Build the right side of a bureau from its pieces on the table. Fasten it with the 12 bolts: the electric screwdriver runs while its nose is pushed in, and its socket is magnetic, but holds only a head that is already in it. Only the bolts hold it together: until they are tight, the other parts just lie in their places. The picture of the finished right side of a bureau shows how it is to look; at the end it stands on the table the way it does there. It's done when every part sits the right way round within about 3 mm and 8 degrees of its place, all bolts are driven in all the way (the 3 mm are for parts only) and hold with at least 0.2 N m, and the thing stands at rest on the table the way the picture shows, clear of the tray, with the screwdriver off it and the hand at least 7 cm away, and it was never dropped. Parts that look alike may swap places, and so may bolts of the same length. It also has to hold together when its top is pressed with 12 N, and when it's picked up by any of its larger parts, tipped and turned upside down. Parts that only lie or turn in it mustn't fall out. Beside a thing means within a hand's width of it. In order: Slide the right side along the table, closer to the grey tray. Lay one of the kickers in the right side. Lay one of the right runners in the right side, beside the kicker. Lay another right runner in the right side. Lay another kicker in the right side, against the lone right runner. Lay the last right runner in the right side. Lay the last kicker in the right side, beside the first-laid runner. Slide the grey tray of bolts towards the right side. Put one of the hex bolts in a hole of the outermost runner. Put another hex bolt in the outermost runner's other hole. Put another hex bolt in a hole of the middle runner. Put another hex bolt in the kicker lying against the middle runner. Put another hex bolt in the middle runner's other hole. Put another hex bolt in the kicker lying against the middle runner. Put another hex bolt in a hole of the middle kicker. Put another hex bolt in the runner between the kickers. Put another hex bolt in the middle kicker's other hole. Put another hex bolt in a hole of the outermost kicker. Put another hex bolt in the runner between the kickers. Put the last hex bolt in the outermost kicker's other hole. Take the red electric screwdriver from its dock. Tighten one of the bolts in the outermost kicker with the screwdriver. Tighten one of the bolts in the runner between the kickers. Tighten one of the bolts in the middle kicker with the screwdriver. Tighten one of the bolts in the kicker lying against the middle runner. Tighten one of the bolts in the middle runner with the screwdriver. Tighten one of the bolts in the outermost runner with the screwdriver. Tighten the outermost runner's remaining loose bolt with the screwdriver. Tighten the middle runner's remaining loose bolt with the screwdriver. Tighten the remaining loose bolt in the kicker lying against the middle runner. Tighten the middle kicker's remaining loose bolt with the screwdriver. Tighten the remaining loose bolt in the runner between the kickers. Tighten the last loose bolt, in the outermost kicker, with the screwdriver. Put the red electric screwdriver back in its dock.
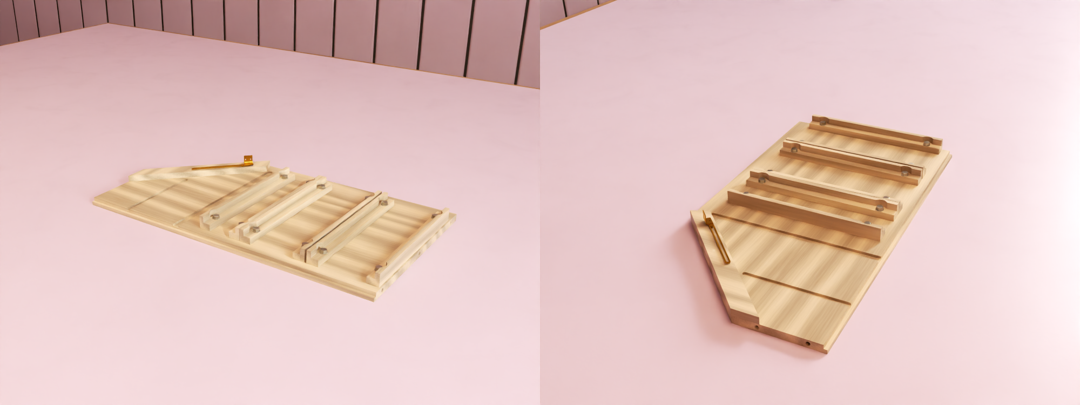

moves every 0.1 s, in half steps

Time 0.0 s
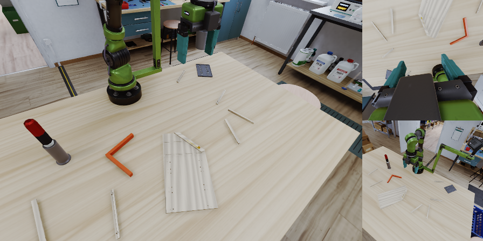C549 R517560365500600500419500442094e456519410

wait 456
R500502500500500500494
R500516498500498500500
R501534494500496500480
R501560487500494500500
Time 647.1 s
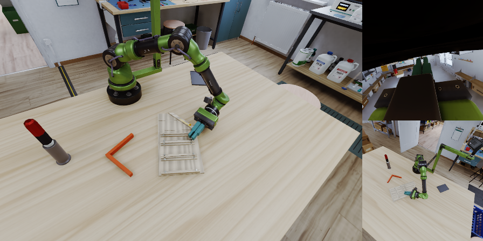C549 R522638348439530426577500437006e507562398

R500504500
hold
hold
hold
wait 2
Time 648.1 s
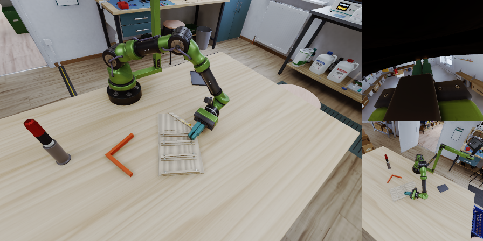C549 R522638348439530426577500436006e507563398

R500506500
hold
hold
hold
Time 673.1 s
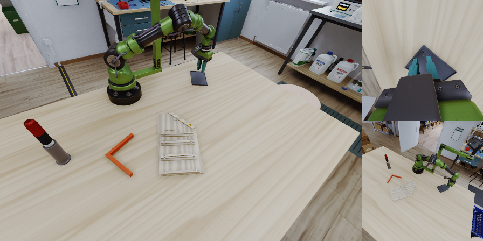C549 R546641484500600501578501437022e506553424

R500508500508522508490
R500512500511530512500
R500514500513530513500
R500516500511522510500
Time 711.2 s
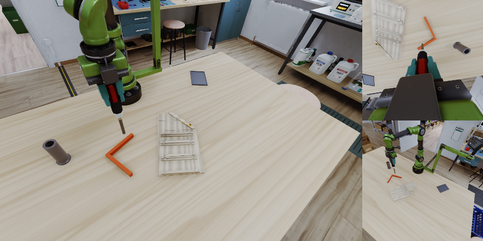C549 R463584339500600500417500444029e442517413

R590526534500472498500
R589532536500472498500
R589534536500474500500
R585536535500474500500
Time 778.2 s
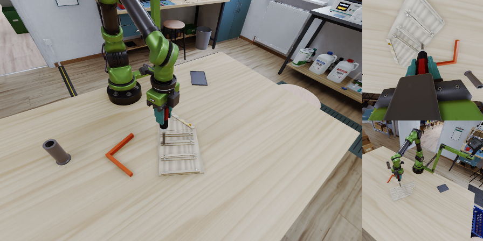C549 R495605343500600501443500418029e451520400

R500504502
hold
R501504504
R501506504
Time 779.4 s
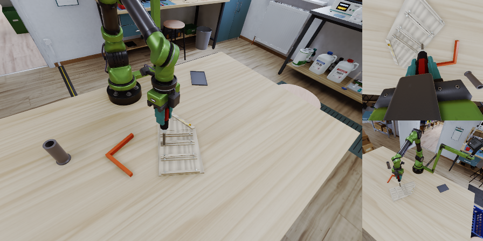C549 R495606343500600499443499418029e451520400

R499508504
hold
hold
R499508504
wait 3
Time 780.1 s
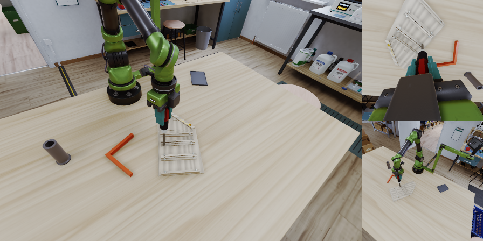C549 R495606342500600498443499418029e451520401

hold
hold
hold
hold
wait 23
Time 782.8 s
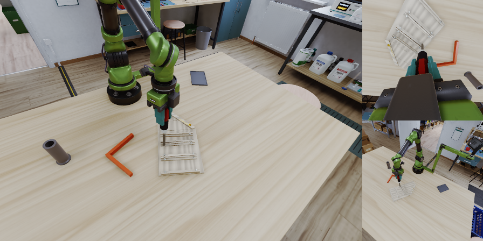C549 R495606342500600498443499418029e451520401

hold
hold
hold
hold
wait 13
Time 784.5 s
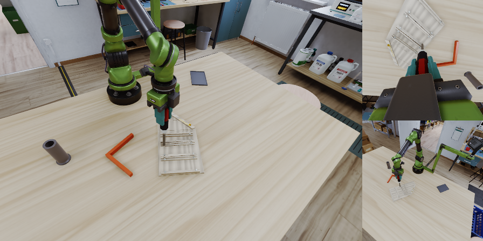C549 R495606342500600498443499418029e451520401

hold
hold
hold
hold
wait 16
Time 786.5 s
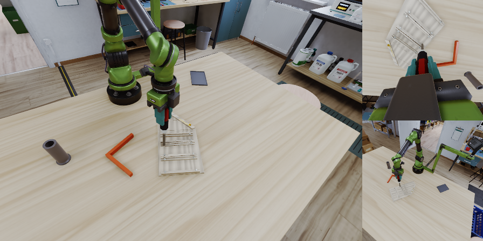C549 R495606342500600498443499418029e451520401

hold
hold
hold
hold
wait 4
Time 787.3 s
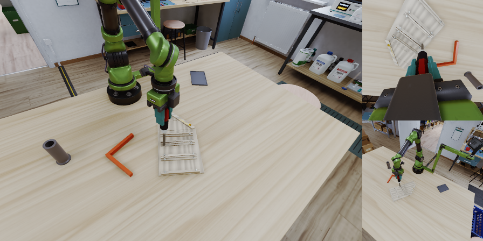C549 R495606342500600498443499418029e451520401

hold
hold
hold
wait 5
R499504506
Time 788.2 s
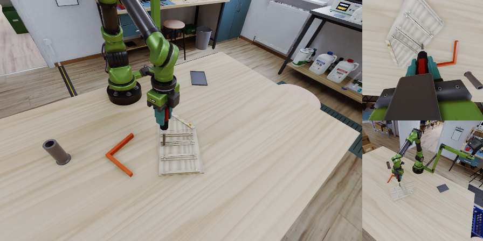C549 R495606342500600498443499418029e451520401

R499502504
R499502504
R499500504
R501500504
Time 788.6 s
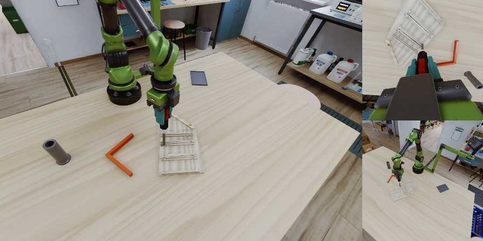C549 R495606343500600499443499418029e451520401

R501498504
R500498502
R500496502
hold
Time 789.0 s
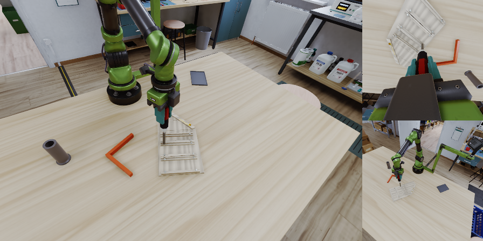C549 R495605343500600501443500418029e451520400

hold
hold
hold
hold
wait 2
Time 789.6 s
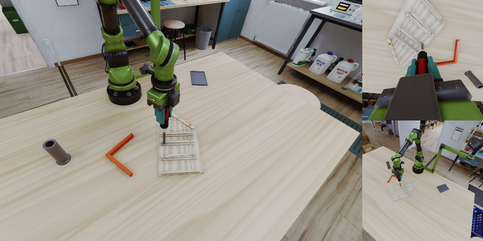C549 R495605343500600501443500418029e451520400

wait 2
R500496500
R500494500
R500490500
R501488498
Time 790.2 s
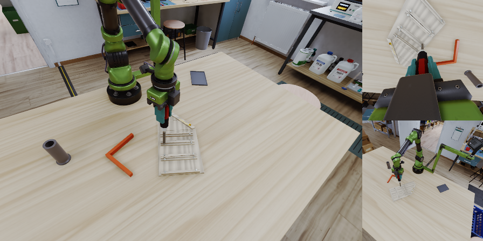C549 R495604343500600501443500418029e451520401

R505486497
R507486496
R505488497
hold
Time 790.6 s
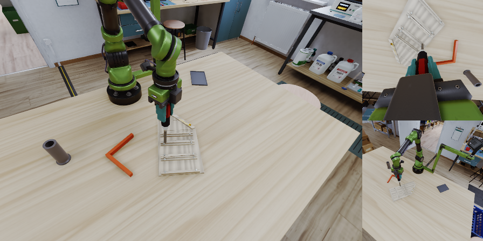C549 R496602342500600501443500418029e451520400

hold
hold
R500498500
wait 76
R497506503
R491512504
R491514504
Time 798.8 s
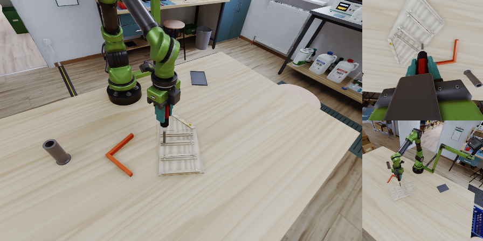C549 R495603343500600501443500418029e451520401

R497510503
R500508502
R500506500
R500504500
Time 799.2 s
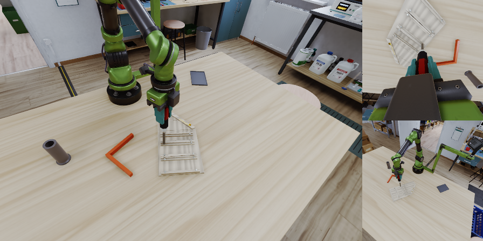C549 R495605343500600500443500418029e451520401

R500504500
hold
R500506502
hold
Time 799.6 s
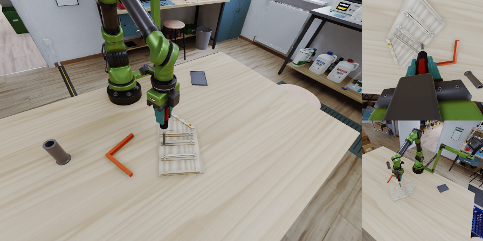C549 R495606343500600499443499418029e451520401

R499506502
R499506502
hold
R501508504
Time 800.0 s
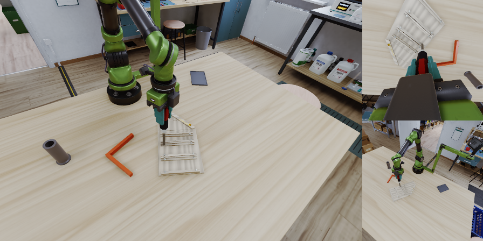C549 R495606343500600499443499418029e451520401

hold
hold
R499508504
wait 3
R501508504
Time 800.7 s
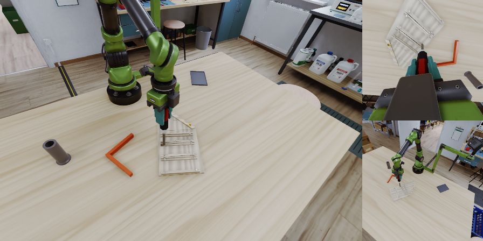C549 R495606343500600499443499418029e451520401

hold
hold
hold
R499508504
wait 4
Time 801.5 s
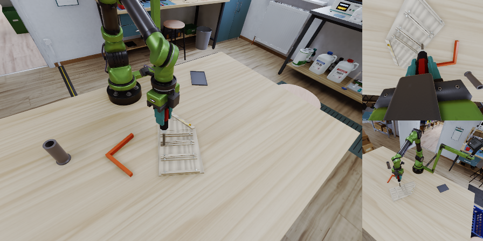C549 R495606342500600499443499418029e451520400

hold
hold
hold
hold
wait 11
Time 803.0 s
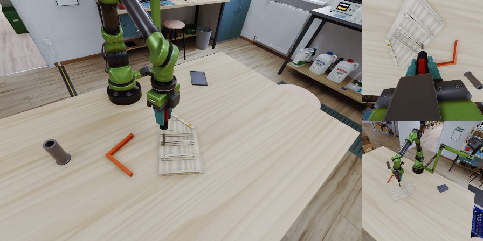C549 R495606342500600499443499418029e451520400

hold
hold
hold
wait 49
R499506506
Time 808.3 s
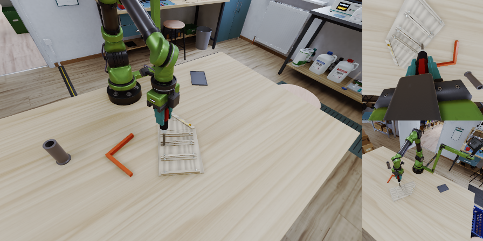C549 R495606342500600499443499418029e451520401

R501504506
R501502506
R501502504
R499502504
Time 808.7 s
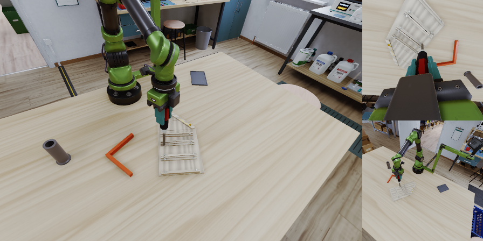C549 R495606343500600499443499418029e451520401

R499500504
hold
R501498504
R500496502
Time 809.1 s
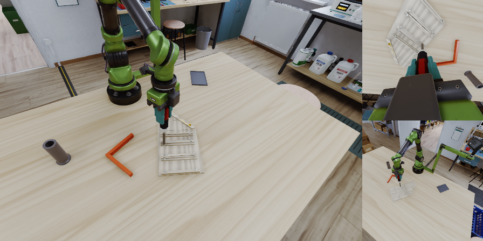C549 R495605343500600500443500418029e451520401

hold
R500496498
hold
hold
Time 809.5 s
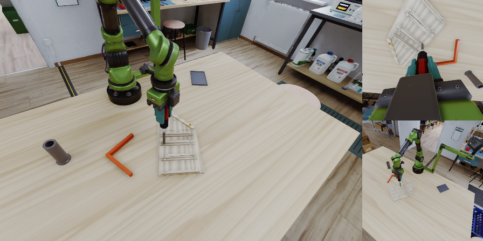C549 R495605343500600501443500418029e451520400

R500498500
hold
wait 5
R500496500
R500492500
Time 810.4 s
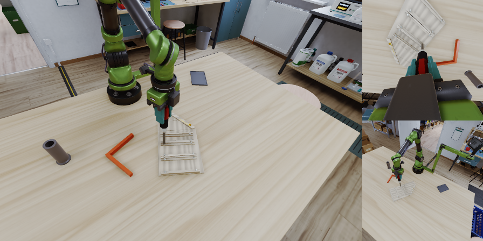C549 R495605343500600501443500418029e451520401

R501488498
R503486497
R505486497
R507488496
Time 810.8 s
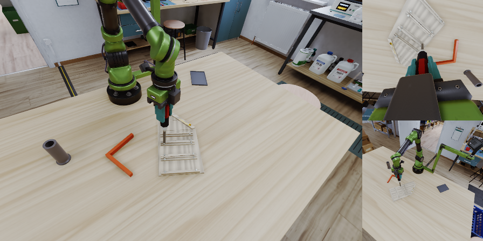C549 R495603343500600501443500418029e451520401

R503492497
hold
hold
hold
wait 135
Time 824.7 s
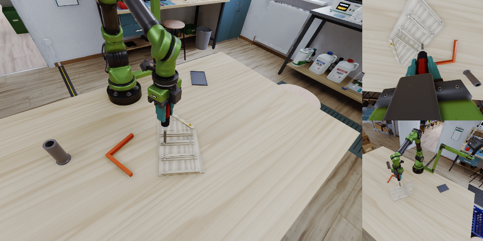C549 R496602342500600501443500418029e451520401

R499502502
R495510505
R493514506
R495512503
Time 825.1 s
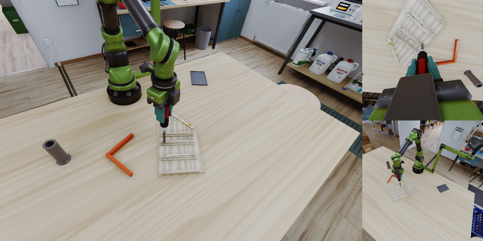C549 R495604343500600501443500418029e451520401

R499508502
hold
R500500500
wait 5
R502498500
hold
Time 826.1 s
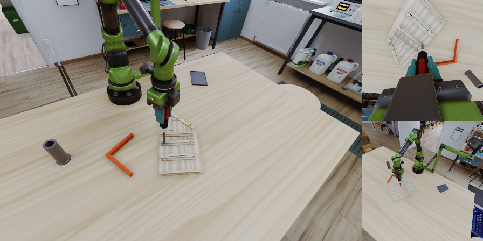C549 R495605343500600501443500418029e451520401

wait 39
R500500500
R500502500
hold
R500502500
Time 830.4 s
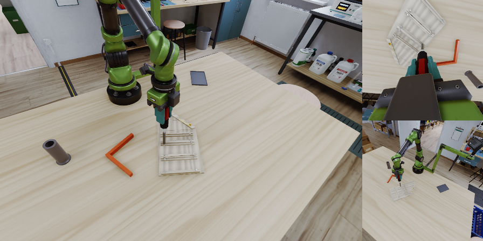C549 R495605343500600501443500418029e451520400

R500502500
R500504500
hold
R500506500
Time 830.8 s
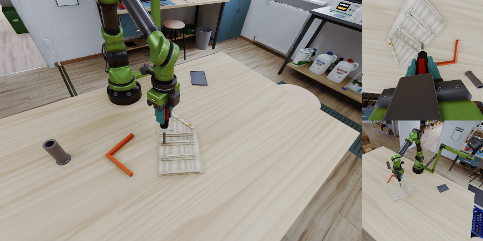C549 R495605343500600501443500418029e451520400

hold
hold
hold
hold
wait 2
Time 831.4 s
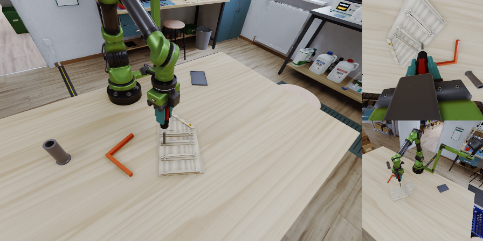C549 R495606343500600501443500418029e451520400

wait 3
R498506500
hold
R500506500
R500506500
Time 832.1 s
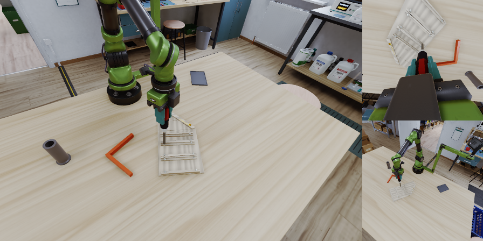C549 R495606343500600501443501418029e451520400

hold
hold
hold
hold
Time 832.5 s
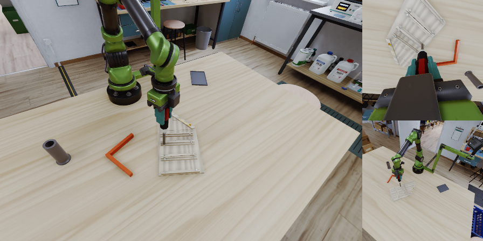C549 R495606343500600500443500418029e451520400

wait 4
R500506500
hold
hold
R500504502
hold
